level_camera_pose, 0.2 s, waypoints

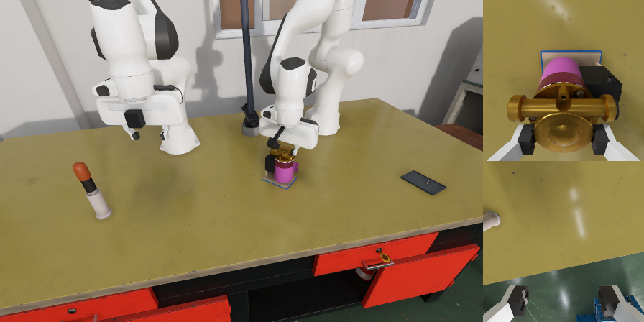R -245 273 533, 0 100 0, 100 0 -9, 64. L 135 428 696, -1 100 0, -80 -1 60, 49. Camera 563, -2 56 83, 100 4 0
R439568383500600500600500491064 L534607424499600500420499560049

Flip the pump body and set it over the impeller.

L534608424499600500420499560042
